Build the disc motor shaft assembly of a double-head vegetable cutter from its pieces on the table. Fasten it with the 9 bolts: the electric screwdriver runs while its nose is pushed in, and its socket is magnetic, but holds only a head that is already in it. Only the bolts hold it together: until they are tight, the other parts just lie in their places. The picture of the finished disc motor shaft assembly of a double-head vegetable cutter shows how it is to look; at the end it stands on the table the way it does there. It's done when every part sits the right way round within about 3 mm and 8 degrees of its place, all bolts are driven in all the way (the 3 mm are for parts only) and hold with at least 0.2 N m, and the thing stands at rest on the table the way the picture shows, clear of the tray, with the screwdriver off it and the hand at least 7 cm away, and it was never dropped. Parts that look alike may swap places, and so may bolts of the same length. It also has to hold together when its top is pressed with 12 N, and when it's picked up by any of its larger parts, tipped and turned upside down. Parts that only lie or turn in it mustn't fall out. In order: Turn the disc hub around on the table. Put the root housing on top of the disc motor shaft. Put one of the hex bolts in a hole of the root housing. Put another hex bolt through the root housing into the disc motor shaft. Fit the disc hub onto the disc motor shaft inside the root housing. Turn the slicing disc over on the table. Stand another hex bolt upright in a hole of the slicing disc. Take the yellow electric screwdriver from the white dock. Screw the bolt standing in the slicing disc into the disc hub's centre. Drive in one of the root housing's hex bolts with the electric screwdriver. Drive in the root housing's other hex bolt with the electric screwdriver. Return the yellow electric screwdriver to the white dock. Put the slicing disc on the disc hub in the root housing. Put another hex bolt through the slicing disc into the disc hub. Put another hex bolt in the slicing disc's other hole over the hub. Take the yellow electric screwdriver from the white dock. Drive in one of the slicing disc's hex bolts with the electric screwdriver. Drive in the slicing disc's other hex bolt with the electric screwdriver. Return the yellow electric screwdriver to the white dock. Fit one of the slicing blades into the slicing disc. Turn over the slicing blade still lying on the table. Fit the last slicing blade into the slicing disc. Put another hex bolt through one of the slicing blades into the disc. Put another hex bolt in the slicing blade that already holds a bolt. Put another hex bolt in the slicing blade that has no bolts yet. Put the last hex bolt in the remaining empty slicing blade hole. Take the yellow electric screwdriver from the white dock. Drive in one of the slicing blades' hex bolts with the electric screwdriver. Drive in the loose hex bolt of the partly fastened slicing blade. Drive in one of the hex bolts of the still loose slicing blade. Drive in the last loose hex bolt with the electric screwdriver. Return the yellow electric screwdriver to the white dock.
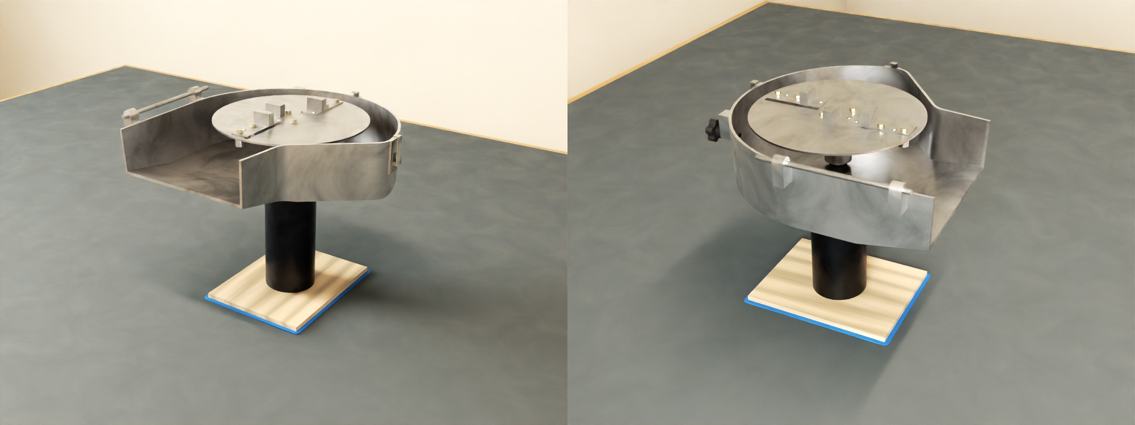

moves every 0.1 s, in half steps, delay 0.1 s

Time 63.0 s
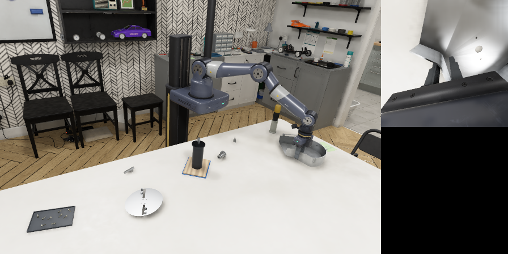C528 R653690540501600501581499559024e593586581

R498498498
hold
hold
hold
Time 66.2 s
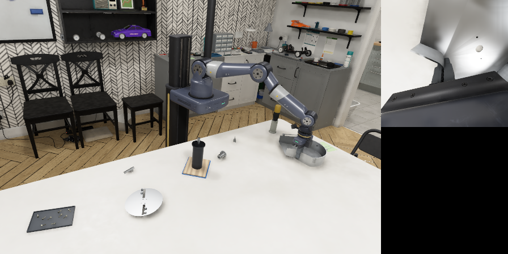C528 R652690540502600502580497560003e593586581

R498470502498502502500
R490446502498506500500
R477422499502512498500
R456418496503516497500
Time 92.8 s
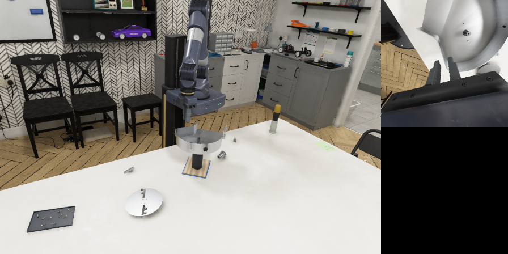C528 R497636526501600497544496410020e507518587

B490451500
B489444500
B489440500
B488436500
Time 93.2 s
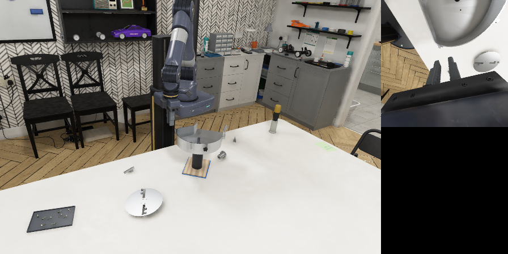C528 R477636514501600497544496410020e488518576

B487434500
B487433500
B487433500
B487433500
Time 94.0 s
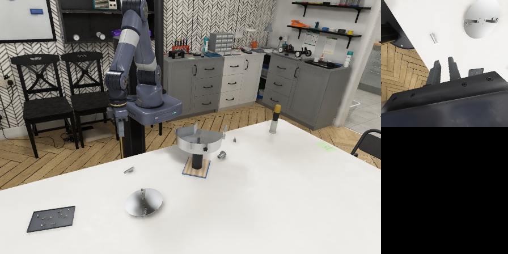C528 R427636483501600497544497410020e439518546

B492456500
B493464500
B494472500
B496481500
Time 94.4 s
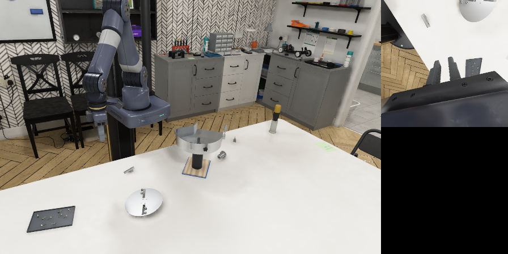C528 R412636474501600497544497410020e422518535

B498490500
hold
hold
hold
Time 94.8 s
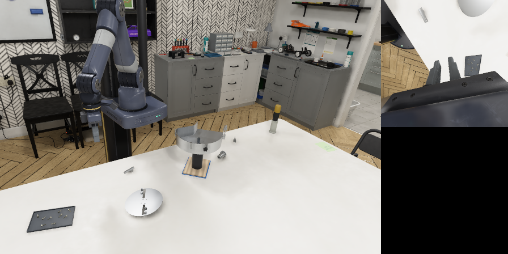C528 R408636472501600497544496410020e417518533

hold
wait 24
R500500500500500500492
R495506489500494500500
R490516474500488500500
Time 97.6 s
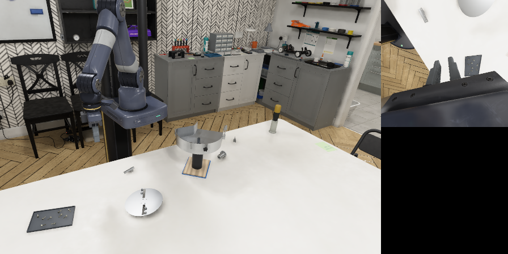C528 R409636472501600497544496410016e417518533

R481528453500476500500
R472538439500462500500
R467546427500446502500
R466550422500434502500
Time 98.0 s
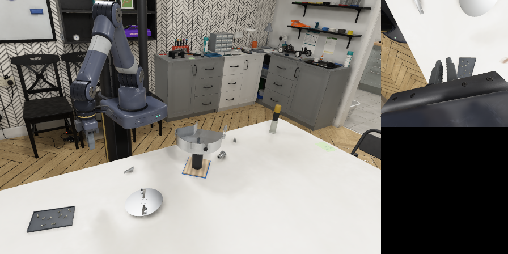C528 R405642463502600497559497420012e414524523

R465548420500428502500
R464544424498428502500
R464546424498426500500
R464546424500426500500
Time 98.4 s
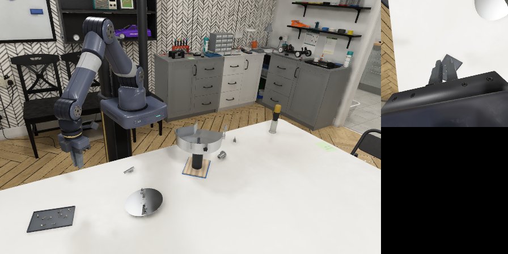C528 R397653445501600499592499460012e410538508

R464546422498432502500
R466546424498442502500
R474538438498458502500
R481532451498472500500
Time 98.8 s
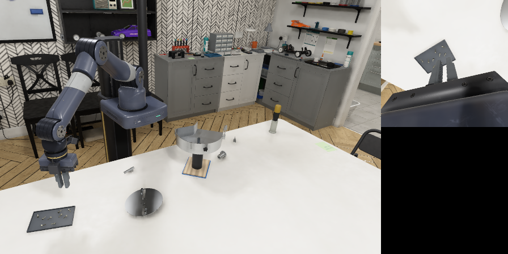C528 R389663428501600500600499509012e405557496

R490518474498486500500
R496506491
hold
R500496502500500500500
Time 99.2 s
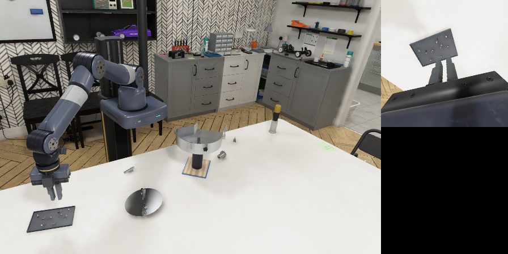C528 R386668421500600500597500523012e404566492

hold
hold
hold
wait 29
R500500502500500500504
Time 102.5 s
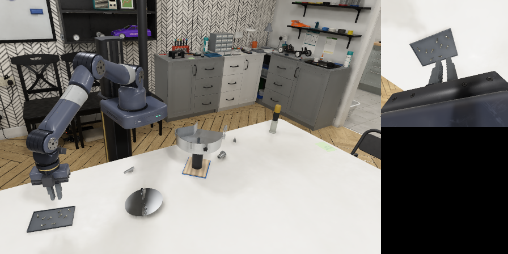C528 R386668421500600500597500523012e404566492

R502508508493494495500
R502518518481486488500
R503524522469478482500
R503524522464474477500
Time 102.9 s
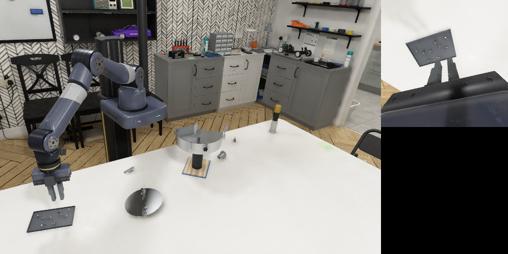C528 R387671423507599491595496530016e402564493

R502520518464474477500
R501516514467476479500
R505516513467476479500
R505516513467476481500
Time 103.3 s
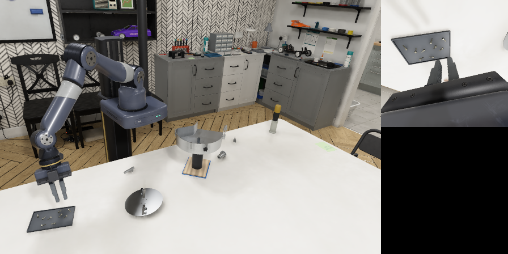C528 R387676427527591469587491549016e394560498

R505518513467474479500
R507520511464472477500
R507526511460472476500
R507530511457470475500
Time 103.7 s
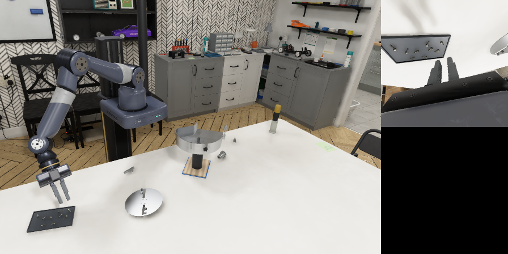C528 R388680429548576455574493567016e385566499

R504534509467476479500
R503536505479486488500
R503528503488492494500
hold
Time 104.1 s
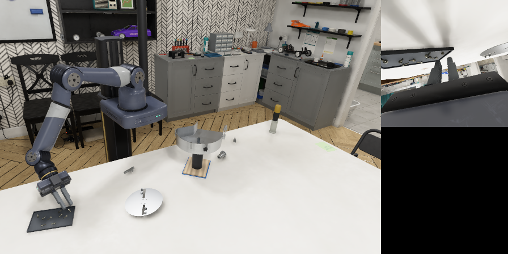C528 R389688431564558449562500578016e376581499

hold
hold
hold
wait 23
R500500502500500500496
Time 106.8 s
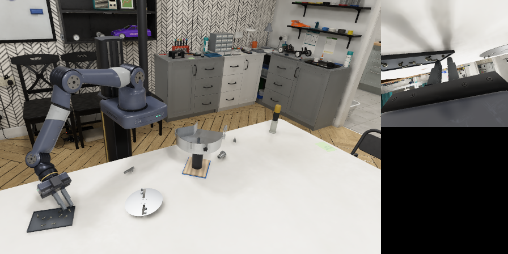C528 R389689431564557449562500579016e376584498

R502500502
R504502501
R504502501
R502504502
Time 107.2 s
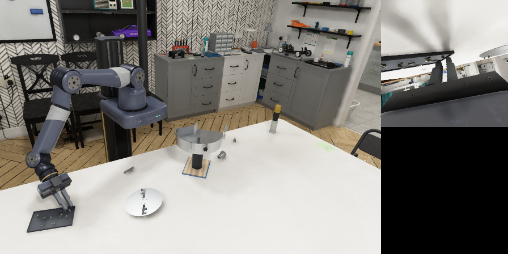C528 R389689431564558449562500579012e376584498

R500504502
R500504502
R500504502
R500504500
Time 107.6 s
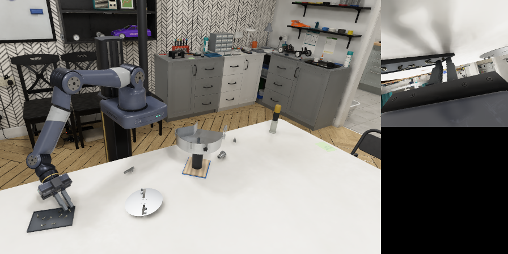C528 R389691431564557449562500579012e376585498

R500502500
hold
R502502502
R502504502
R500498502
hold
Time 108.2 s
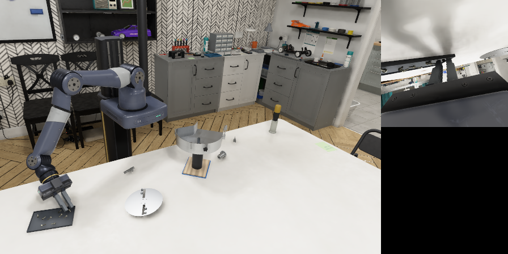C528 R389691431564557449562500579012e376586498

hold
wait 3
R502500502500500500488
hold
hold
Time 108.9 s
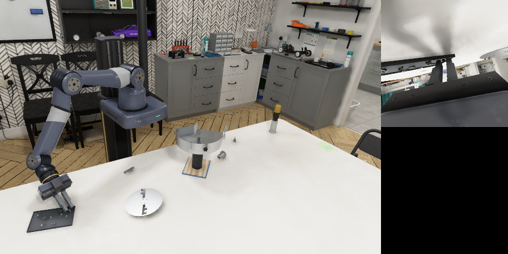C528 R390691431564557450562500579008e376585498

hold
hold
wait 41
R500492500
R502474502
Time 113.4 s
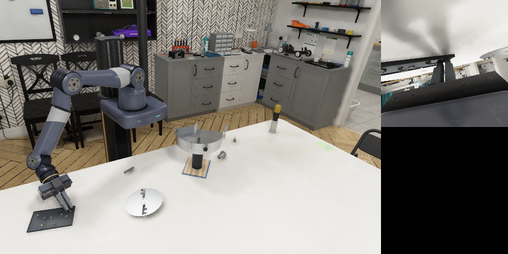C528 R390691431564557449562500579006e376586498

R507452503501498504500
R514432509502496508500
R525422519505494511500
R540420530505492513500
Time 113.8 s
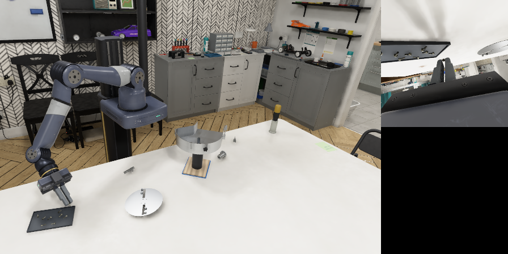C528 R391682431563560450561502579006e378576499

R553426537504490516500
R565432541504488518500
R572440545506488519500
R577448548507488521500
